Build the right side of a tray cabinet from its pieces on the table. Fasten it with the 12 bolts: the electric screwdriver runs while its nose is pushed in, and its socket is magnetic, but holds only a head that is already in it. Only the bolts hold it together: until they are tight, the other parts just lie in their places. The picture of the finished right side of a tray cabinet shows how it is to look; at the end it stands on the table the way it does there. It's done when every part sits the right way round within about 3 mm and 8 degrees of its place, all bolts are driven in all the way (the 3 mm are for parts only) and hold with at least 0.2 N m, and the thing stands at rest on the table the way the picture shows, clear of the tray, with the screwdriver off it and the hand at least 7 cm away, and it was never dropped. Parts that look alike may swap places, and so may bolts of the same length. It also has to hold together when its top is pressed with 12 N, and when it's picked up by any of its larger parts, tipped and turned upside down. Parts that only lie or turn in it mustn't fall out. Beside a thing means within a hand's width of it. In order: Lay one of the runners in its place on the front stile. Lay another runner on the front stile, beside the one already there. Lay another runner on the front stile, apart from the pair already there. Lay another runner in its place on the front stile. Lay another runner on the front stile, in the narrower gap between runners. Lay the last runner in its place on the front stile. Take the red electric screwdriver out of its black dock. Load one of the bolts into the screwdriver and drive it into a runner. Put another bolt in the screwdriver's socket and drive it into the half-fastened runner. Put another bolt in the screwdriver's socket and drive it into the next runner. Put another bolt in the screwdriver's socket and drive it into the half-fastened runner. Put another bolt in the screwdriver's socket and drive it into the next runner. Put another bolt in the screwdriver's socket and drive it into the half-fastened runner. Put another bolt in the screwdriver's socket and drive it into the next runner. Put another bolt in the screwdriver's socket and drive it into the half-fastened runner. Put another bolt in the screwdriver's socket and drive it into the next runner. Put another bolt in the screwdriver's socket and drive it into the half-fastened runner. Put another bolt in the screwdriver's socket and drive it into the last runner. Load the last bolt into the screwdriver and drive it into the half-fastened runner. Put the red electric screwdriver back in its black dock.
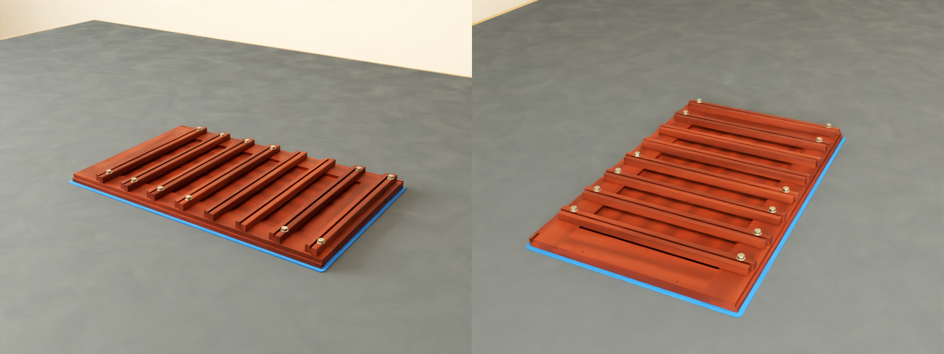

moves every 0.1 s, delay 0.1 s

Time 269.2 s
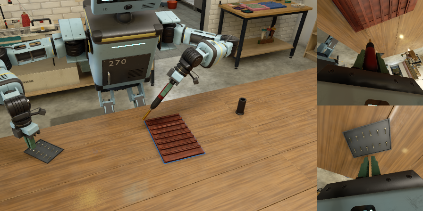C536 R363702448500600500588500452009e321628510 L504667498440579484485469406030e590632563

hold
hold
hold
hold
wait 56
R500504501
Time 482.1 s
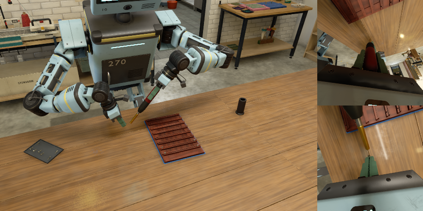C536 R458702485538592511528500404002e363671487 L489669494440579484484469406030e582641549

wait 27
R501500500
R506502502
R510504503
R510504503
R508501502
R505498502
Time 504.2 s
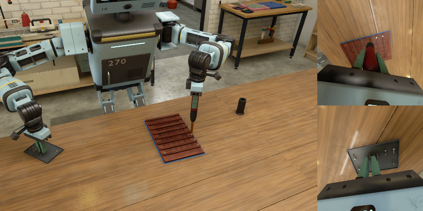C536 R371713453501600500411501545009e322637509 L539669479499600500484500401030e580625544

L500500500
L500500500
L500501500
L500501500
L500501500
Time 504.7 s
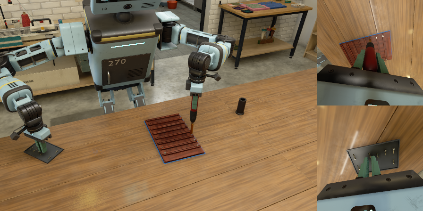C536 R371713453501600500411501545009e322637509 L539670478499600500484500401030e580625544

L500502500
L500502501
L500502501
L500502500
L500499500
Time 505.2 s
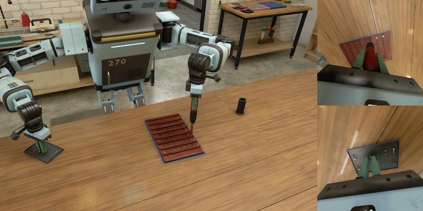C536 R370713453501600500411501545009e322637509 L539671479499600500484500401030e580626544

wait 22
L500501500
L500503500
L500506500
hold
hold
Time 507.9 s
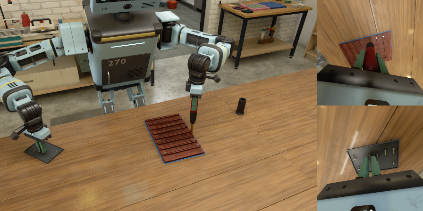C536 R370713453501600500411501545009e322637509 L539672479499600500484500401030e580626544

hold
hold
hold
Le500507500
L500504500
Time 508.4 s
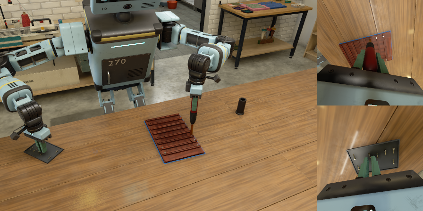C536 R370713453501600500411501545009e322637509 L539672479499600500484500401030e580626544

L500505500
hold
hold
hold
L500505500
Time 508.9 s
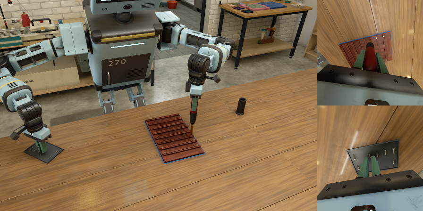C536 R370713453501600500411501545009e322637509 L539672479499600500484500401030e580628544

hold
hold
hold
L500505500
hold
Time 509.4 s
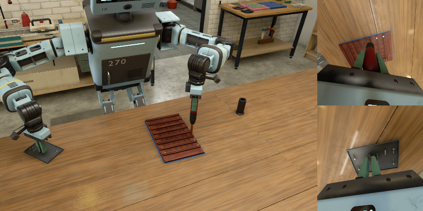C536 R370713453501600500411501545009e322637509 L539672479499600500484500401030e580628544

hold
hold
hold
L500505500
hold
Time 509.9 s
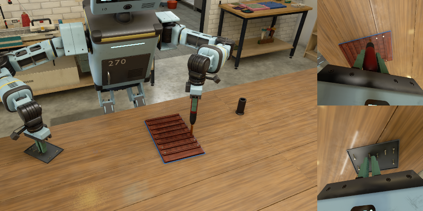C536 R370713453501600500411501545009e322637509 L539673479499600500484500401030e580628544

R500503500500502500500
R501505500500503500500
R501506500 L500505500
R500506499
R500506500
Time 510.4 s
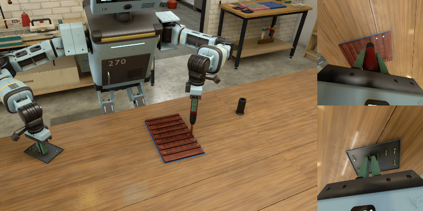C536 R371715453501600500412501547009e322638509 L539673479499600500484500401030e580628544

R500505500
R500503500
R500502500500500500491 L500505500
hold
L500505500
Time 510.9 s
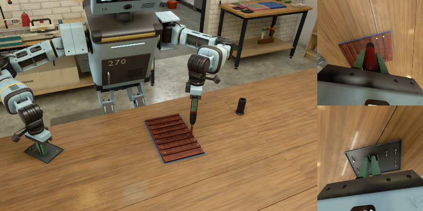C536 R370716453501600500412501547003e322639509 L539673479499600500484500401030e580628544

hold
hold
hold
L500505500
hold
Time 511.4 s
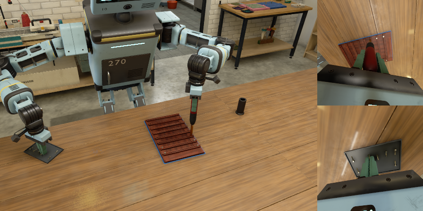C536 R370716453501600500412501547002e322639509 L539673479499600500484500401030e580628544

hold
L500505500
hold
hold
L500505500
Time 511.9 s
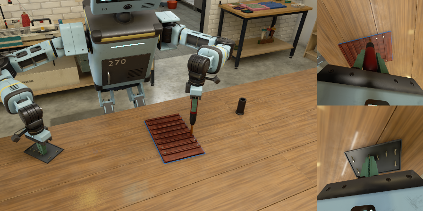C536 R370716453501600500412501547002e322639509 L539673479499600500485500401030e580629544

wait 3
R501501500
R501498500
R501493500
R502487500500499500500
R506484501500497500500
R514485504500493499500
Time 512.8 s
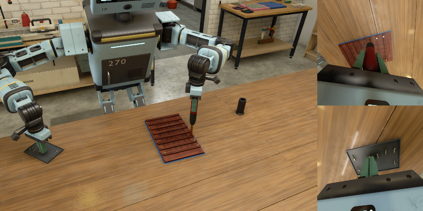C536 R371713453501600500412501547002e322638509 L539673479499600500484500401030e580629544

R523488507500488498500
R535493512501483497500 L500506500
R544496514501478496500
R549499516500476495500 L500505500
R552501517500475495500
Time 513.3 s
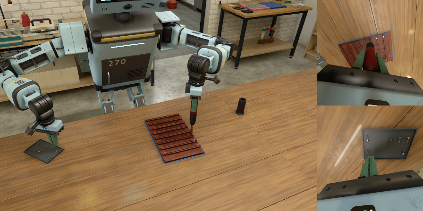C536 R386707458505600501402505521002e325643507 L539673479499600500484500401030e580629544

R552501517499475495500
R552500516499475495500
R551500517499475495500
R552500517498474495500e531522483
R552500517497475494500
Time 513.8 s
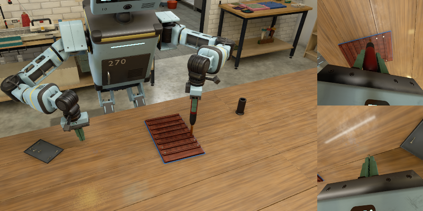C536 R415707467514599504405514473002e338660498 L539673479499600500484500401030e580629544

R551501517497475494500
R551501517497475494500
R552500517496475494500
R552501517496476494500
R551501517496476494500
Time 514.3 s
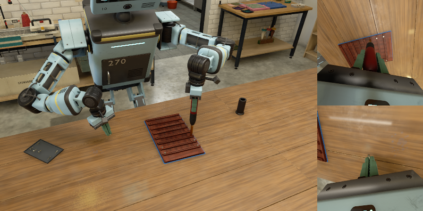C536 R444707476522597506431520431002e359671489 L539673479499600500484500401030e580628544

R551500517495475494500
R552500517494475493500
R552500517494476493500
R552500517494476493500
R551500517494476493500
